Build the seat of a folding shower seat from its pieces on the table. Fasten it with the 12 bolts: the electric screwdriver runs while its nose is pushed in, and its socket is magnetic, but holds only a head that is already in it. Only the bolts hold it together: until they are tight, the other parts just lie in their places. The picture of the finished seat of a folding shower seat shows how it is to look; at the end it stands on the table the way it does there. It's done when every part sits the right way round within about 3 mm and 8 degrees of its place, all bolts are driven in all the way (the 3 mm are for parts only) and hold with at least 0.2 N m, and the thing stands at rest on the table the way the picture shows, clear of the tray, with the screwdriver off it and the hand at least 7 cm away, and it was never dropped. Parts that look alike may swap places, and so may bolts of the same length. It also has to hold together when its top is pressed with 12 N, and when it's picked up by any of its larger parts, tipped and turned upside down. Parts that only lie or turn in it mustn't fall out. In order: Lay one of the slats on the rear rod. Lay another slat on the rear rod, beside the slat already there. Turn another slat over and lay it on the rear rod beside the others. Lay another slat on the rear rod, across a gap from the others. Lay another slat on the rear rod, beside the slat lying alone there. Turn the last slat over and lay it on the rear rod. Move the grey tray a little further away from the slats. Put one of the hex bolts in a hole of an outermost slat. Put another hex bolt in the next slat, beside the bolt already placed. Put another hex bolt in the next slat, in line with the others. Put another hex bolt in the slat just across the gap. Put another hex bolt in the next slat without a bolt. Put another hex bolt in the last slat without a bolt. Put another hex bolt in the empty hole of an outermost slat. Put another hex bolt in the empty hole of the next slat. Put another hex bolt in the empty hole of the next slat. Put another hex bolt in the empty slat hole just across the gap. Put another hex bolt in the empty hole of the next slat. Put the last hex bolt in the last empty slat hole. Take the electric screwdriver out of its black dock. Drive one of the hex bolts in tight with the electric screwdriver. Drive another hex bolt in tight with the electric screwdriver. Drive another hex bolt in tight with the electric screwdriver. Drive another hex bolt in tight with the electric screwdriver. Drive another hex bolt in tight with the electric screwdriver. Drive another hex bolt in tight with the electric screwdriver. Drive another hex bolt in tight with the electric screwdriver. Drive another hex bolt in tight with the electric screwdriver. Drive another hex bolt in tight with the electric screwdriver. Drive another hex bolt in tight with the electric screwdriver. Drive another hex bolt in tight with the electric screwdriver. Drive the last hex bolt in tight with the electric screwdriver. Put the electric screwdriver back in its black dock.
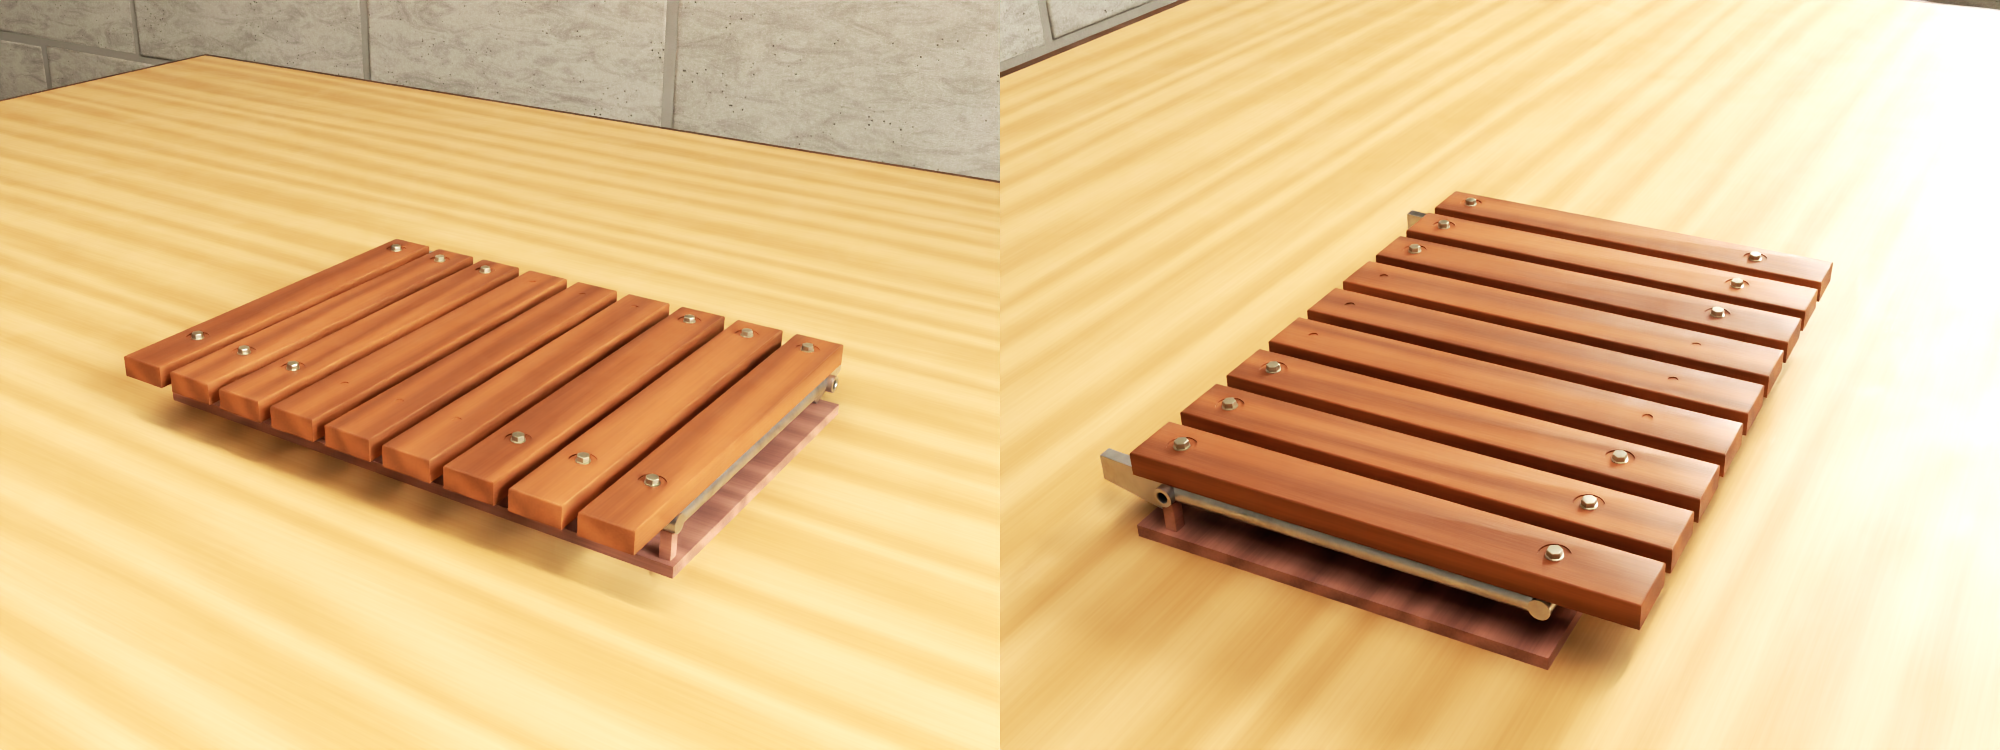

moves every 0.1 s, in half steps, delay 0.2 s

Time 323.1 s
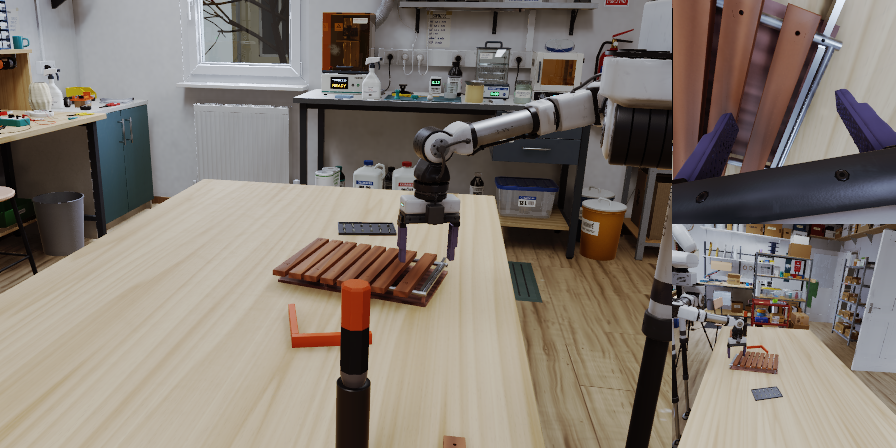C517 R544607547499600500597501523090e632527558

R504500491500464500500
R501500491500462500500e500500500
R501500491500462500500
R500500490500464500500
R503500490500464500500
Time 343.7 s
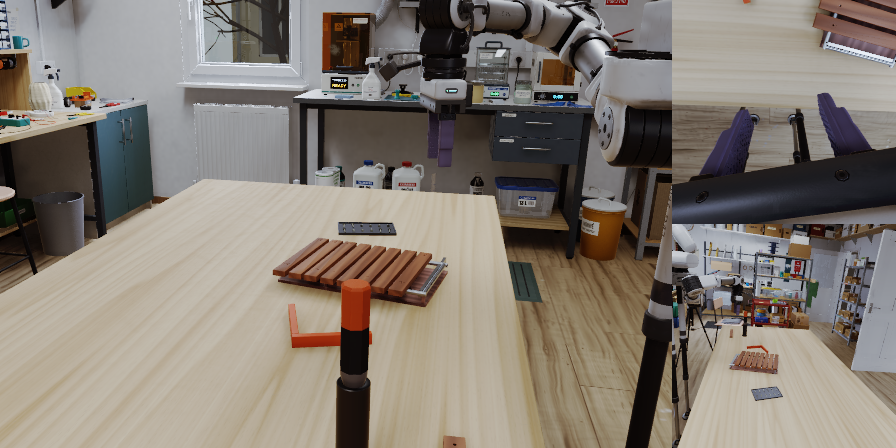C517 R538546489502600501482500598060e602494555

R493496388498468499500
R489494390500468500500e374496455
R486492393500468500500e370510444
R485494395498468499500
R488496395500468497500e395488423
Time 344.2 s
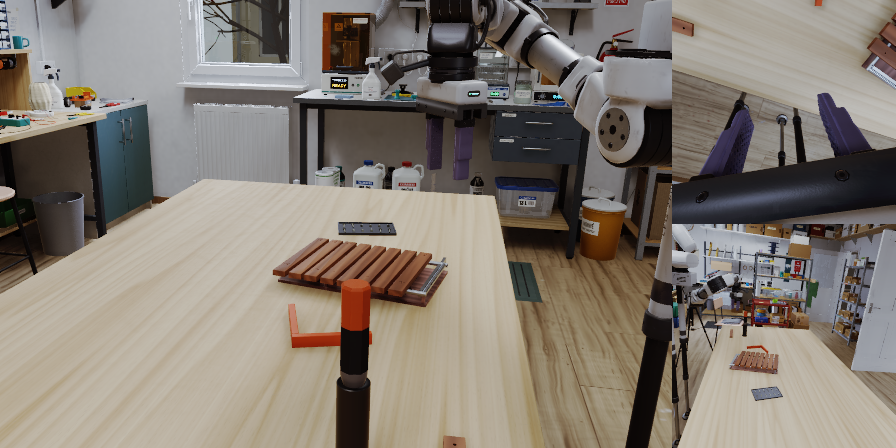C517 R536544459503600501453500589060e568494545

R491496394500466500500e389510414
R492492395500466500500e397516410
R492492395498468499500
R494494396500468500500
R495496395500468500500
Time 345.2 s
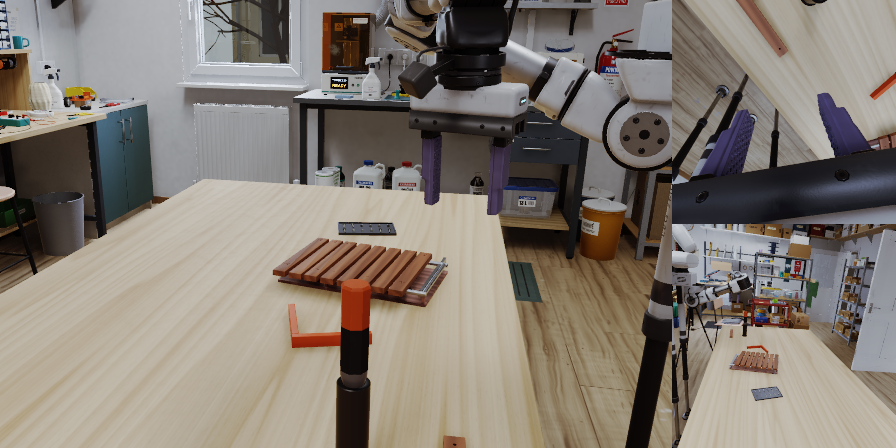C517 R532542406503600505413500549060e528492493

R491564434497480500500
R493582448498482499500e475548449
R493594455500484500500
R494598454499486502500
R495596452499486502500
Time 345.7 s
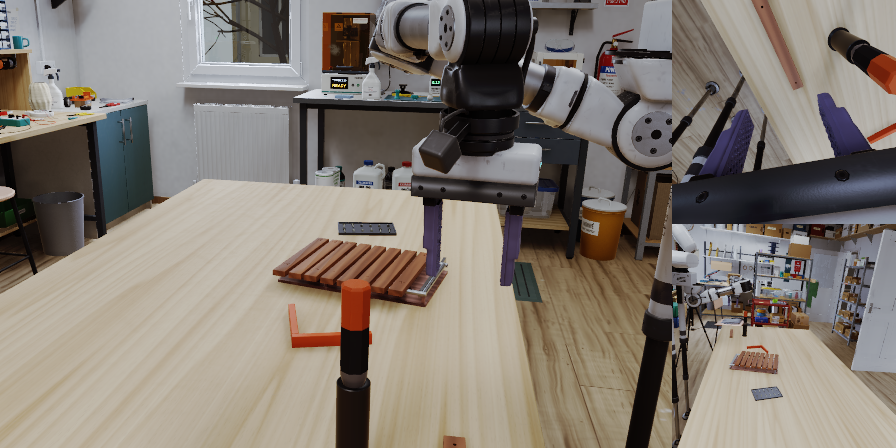C517 R530562387502600506404501530060e521501475

R493594448500486500500
R492592450500486500500
R496586455499488502500
R497572463497490500500
R498548476497492500500
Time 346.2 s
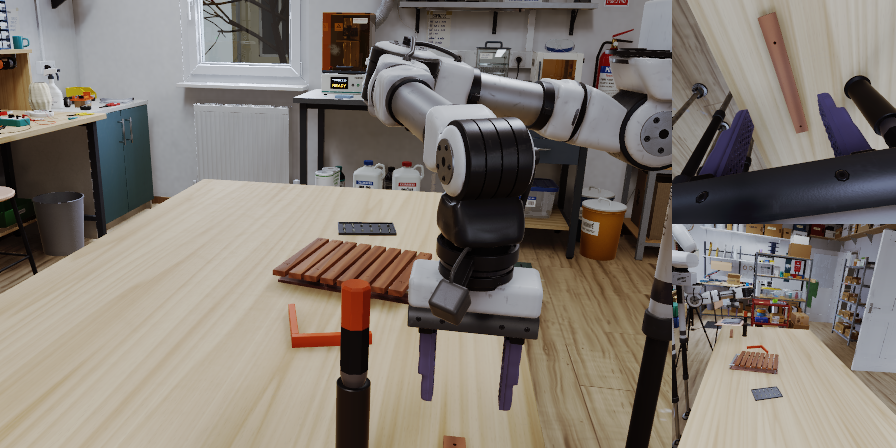C517 R529587374501600506402500518060e519514461

R498526489
R499510494500498500500
hold
hold
hold
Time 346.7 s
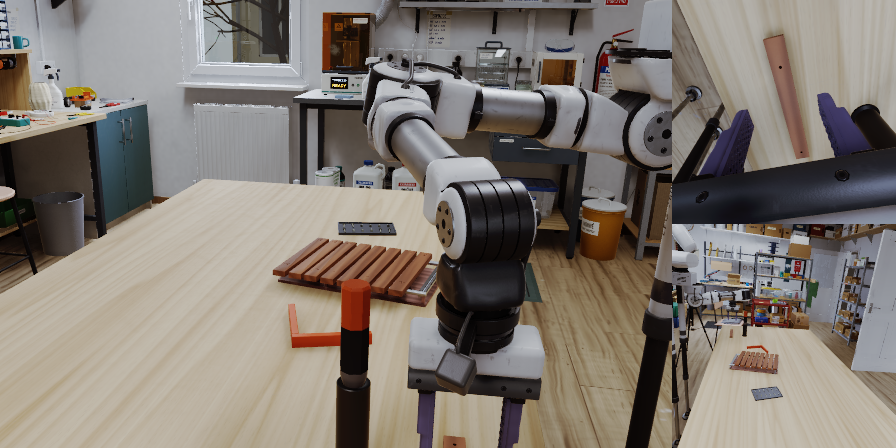C517 R529592371501600506401501514060e519518457

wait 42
R500500500500500500484
R506502502497500500500
R516504505492500501500
R535510510485500504500
R553514516478502503500
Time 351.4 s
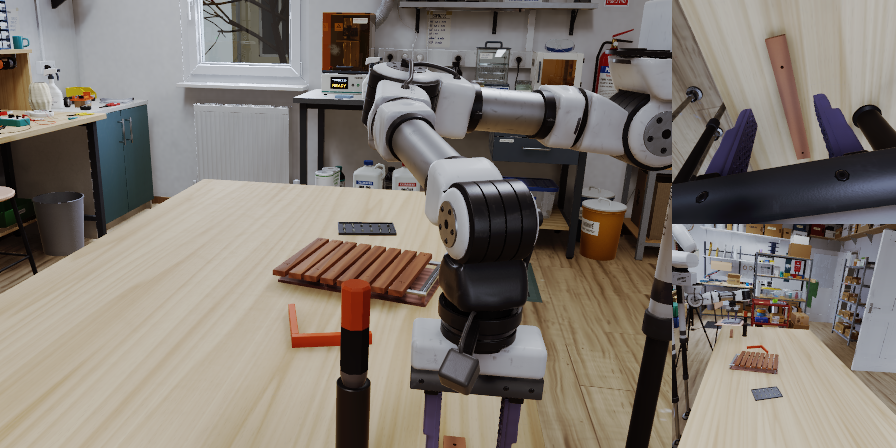C517 R531592372501600503401501514044e518518459

R559518521470500503500
R552522523465500504500e495528575
R534526528464500506500
R514528532465500504500
R496526536465500504500
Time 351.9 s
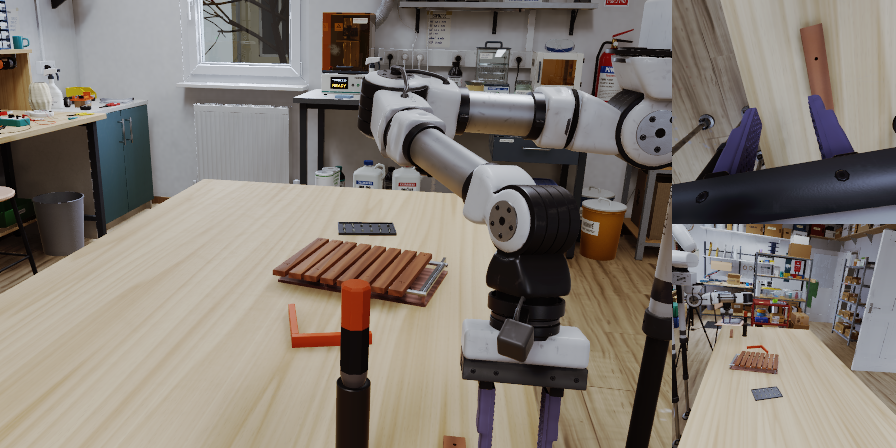C517 R544598379496596473401500515044e517524476

R482524539465500504500
R475524541462500504500
R474526543462500504500
R474524543464500506500
R473522540466500505500
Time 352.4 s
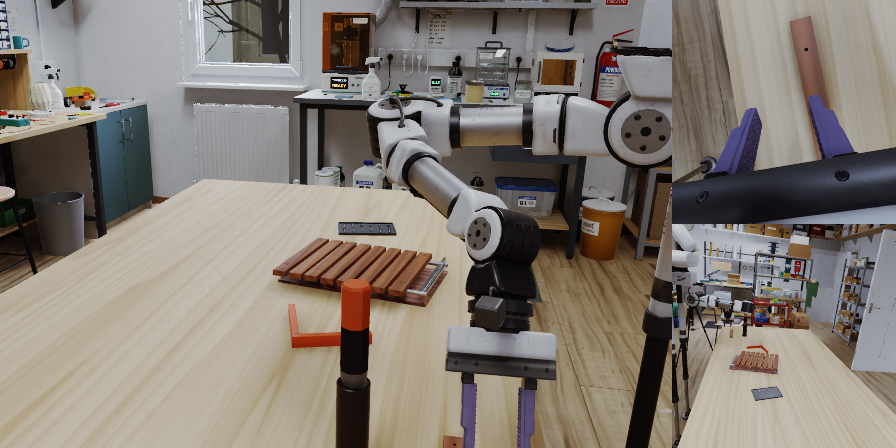C517 R539604388492583445401501515044e525538507

R477524535469500505500
R482526529473500503500
R487528521482500501500
R493530512492500501500
R496530505
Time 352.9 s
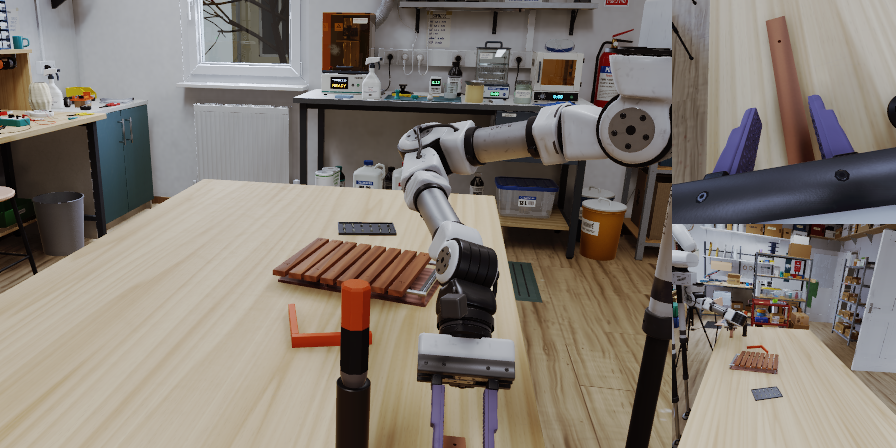C517 R534610397489565425401501515044e541550528

R499526502
R500520500500500500500
R500514500
R500508500
hold
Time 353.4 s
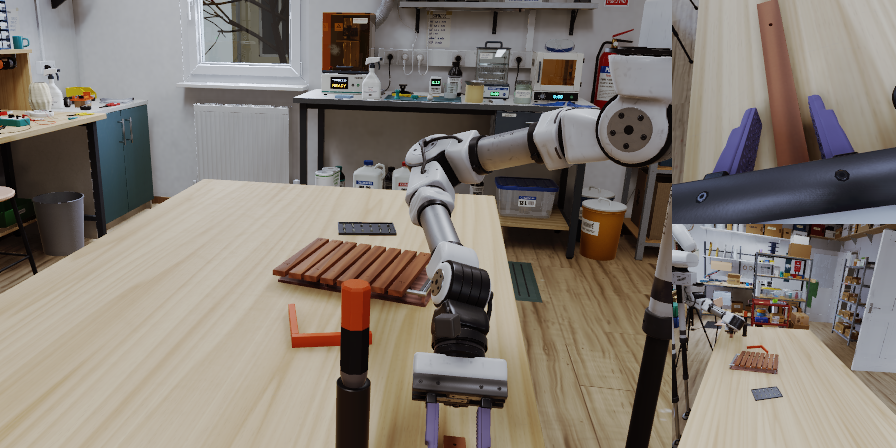C517 R533617397489564424401500515044e543555529

hold
R500500500500500500460
R500500500500500500460
R500500500500500500460
hold
R500500500500500500461
hold
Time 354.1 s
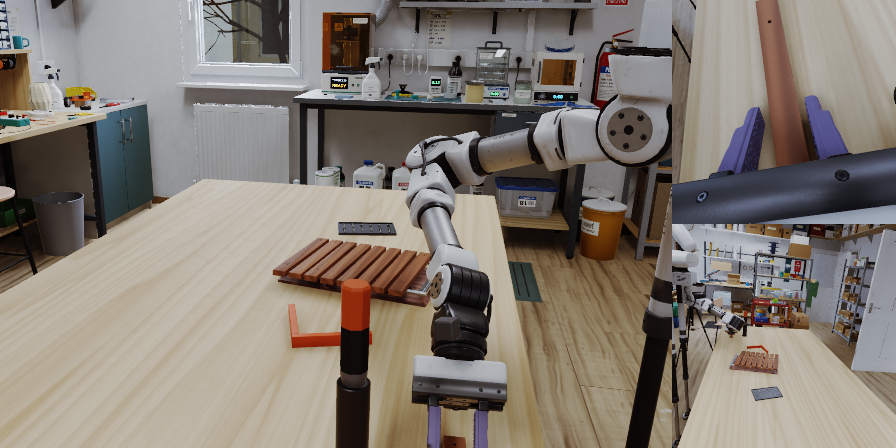C517 R533617397489564424401500515026e543555529

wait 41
R500498500
R500494500e494494501
R500486503
R497474510506498499500
R493464522513498499500
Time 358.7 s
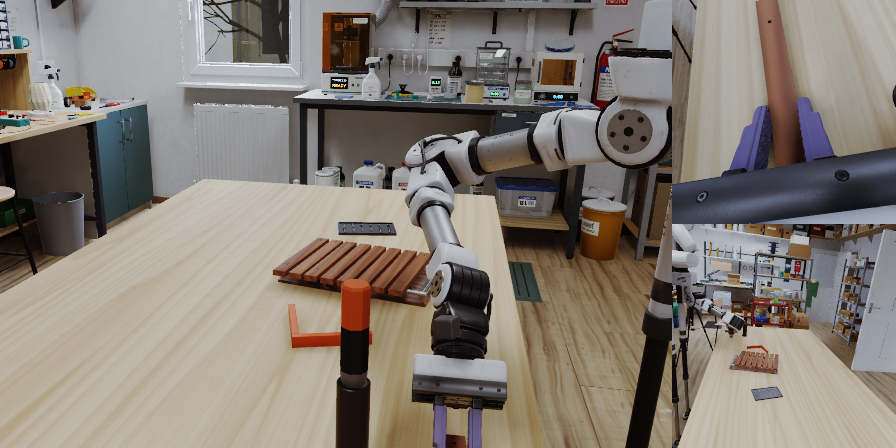C517 R533615398489565425401501515025e542554529

R492458539521496498500e467376491
R488456551528494496500
R490454557532490496500
R491454560535490496500e497324460
R490454557537492497500e510372473
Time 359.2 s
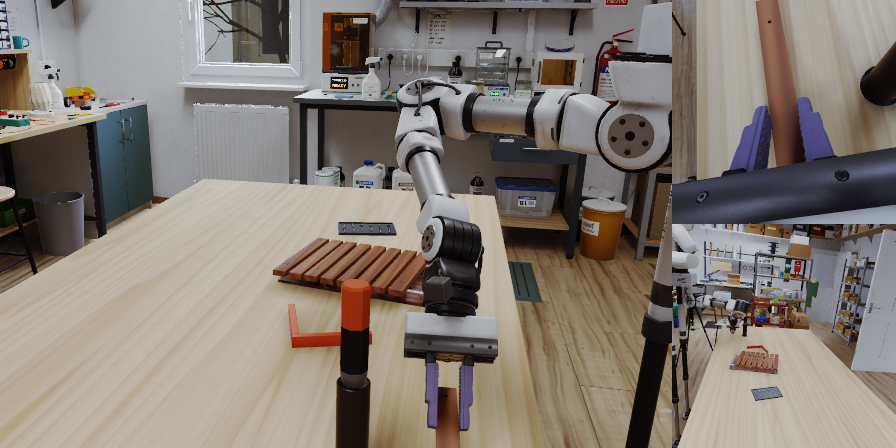C517 R531604410495581441400500509025e536519526

R490458555537492497500e516430492
R491460553536492499500e515472506
R489460552536492499500e510490510
R490462547536492499500e503494500
R492466541536490499500e495492489
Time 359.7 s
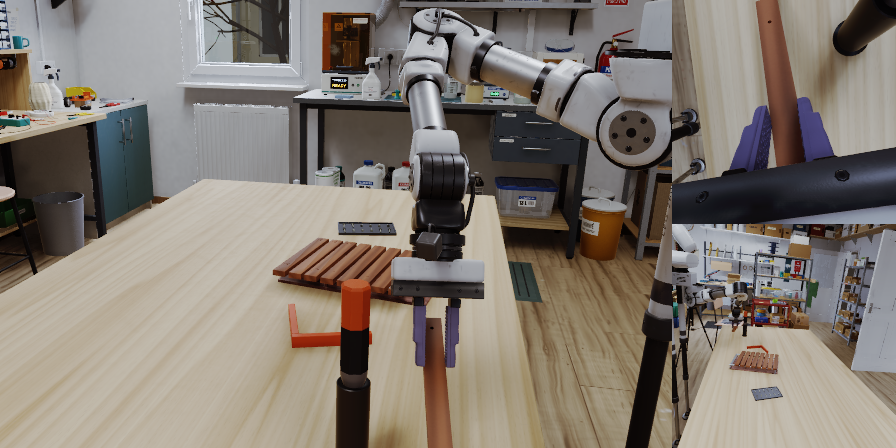C517 R529592425499596471400500502025e539500524

R493470540537490500500e490492480
R493474540537492500500e485496477
R494474538536492502500e482498474
R495476534538492503500e478500469
R496478532536492504500e477504463
